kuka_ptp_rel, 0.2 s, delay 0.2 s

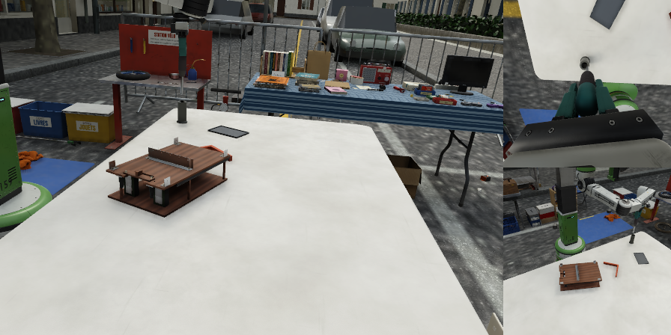R joints -11 77 -87 99 -104 95 95, 554 411 1065, 4 1 -100, 23 -97 0, 32. Torso joints 547. Base. Camera 1051 -1331 1266, -9 93 -36, 99 13 7

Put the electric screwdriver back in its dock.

GRIP(0.0)
